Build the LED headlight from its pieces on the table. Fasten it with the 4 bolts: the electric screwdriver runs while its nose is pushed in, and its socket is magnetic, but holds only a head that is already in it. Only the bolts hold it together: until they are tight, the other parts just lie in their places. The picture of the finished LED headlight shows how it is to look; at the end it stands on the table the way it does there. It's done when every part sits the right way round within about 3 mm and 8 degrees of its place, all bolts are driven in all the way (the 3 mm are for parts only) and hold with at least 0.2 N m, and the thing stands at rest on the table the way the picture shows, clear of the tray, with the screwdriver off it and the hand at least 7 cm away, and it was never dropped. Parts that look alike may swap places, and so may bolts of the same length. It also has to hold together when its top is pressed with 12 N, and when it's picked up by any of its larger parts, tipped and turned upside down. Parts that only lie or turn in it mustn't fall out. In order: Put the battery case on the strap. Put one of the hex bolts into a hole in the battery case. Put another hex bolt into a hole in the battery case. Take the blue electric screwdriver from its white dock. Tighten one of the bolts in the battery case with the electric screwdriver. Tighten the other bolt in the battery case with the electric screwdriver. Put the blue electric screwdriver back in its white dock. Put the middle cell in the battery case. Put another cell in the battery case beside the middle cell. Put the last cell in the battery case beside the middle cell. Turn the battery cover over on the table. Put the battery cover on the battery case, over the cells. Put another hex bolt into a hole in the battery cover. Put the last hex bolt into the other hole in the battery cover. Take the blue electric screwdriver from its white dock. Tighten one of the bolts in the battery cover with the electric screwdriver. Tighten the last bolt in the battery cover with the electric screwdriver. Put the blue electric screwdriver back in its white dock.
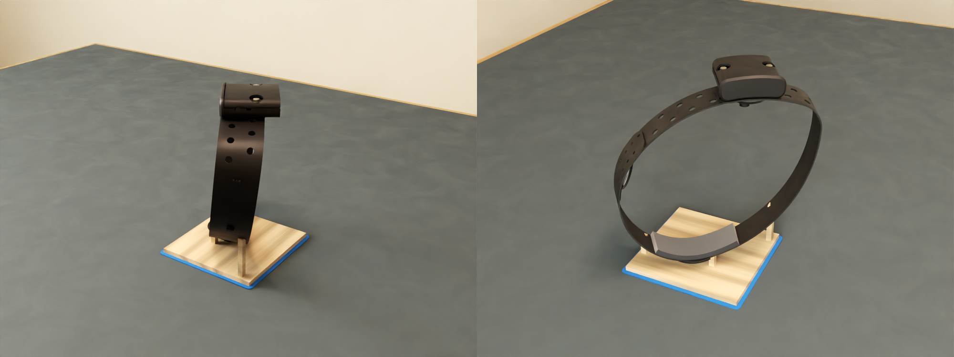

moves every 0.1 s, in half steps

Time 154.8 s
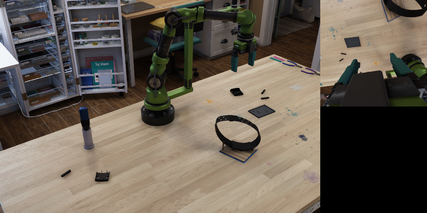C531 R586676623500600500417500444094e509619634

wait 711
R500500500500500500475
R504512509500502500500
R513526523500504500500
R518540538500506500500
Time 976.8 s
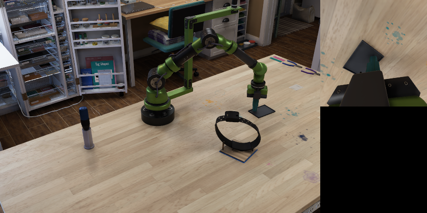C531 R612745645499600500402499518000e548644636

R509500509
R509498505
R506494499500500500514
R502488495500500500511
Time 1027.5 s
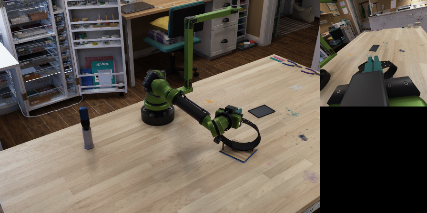C531 R573695562552523582584501447006e488662566

hold
R500504500
hold
R500504500
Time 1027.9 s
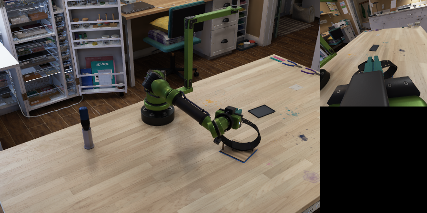C531 R572696562552523582584501447006e488662566

hold
hold
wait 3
Re496508497
R500500500500500500514
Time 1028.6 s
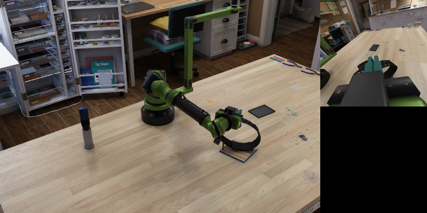C531 R573696562552523582585501447006e487663566

R500500500500500500504
hold
hold
hold
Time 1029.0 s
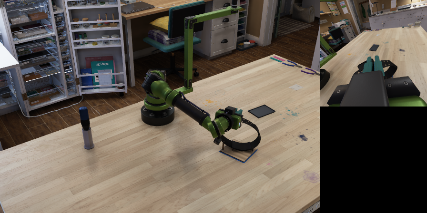C531 R573696562552523582585501447010e487663566

hold
hold
hold
hold
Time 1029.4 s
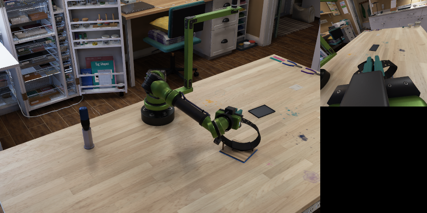C531 R573696562552523582585501447010e487663566

hold
hold
hold
hold
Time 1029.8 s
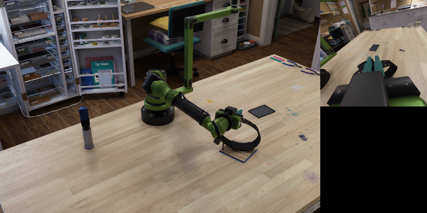C531 R573696562552523582585501447010e487663566

hold
hold
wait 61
R500496500
R500486500
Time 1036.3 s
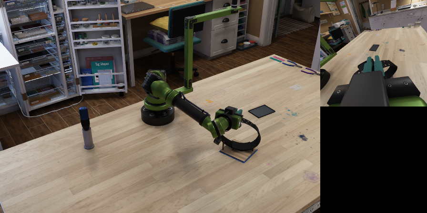C531 R573696562552523582585501447010e487663566

R496476500501500502540
R486472498500502504540
R471472496500506509540
R449476496501510515540
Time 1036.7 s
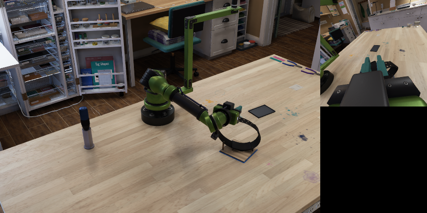C531 R569690562553525581583504445028e485659568

R429482496501514521500
R415484494501518526500
R408484493500520529500
R403484496499520529500e471426569
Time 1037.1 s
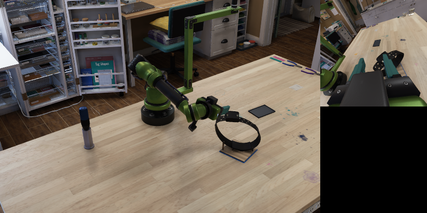C531 R552686560558534574573519434054e473647577

R402482498495520531500e498416583
R402480500492522530500e514420589
R402482500488524530500e522430587
R401482501486524531500e530440585
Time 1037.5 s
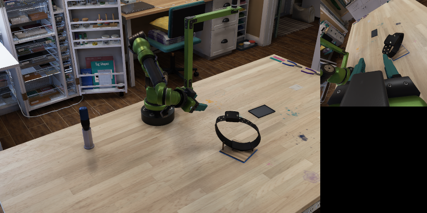C531 R530682560560552561554530421054e474629596

R402480500484524532500e534452579
R404478499482526531500e536462574
R403480498480528532500e533470569
R401486497479530535500
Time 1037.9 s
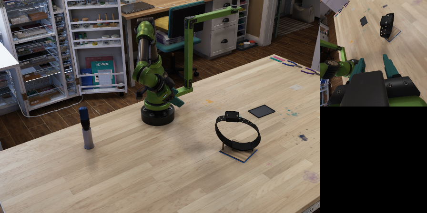C531 R509678560556572540529528408054e481620613

R397490494479530535500e520484555
R395490493480532532500
R395492493482532531500
R393498494484532532500
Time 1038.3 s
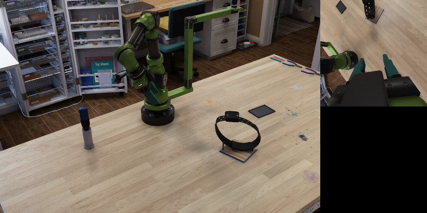C531 R486676559543589515500517401054e484617624

R394504497487532528500
R395508504490532525500
R397510507492530524500
R399514511493530523500
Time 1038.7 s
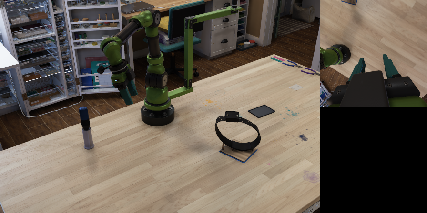C531 R463677559526596499474506404054e484617628

R399518515496528520500
R401520521500526518500
R403524524502526517500
R406528530502524514500e493502481
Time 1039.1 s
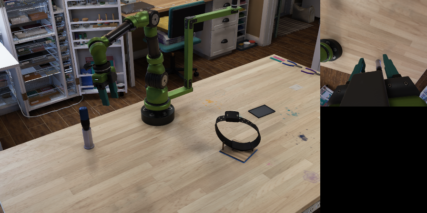C531 R441682564512599494454500411054e482617628

R410528534505522511500
R410528539505520511500
R415528541505518511500
R427526537506514508500e487508468
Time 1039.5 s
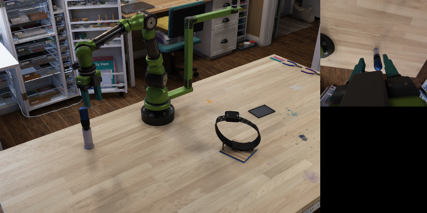C531 R422688572504600497441500419054e479618623

R440524531505512506500
R452520525504510505500
R466512521504508503500e494506478
R483506510
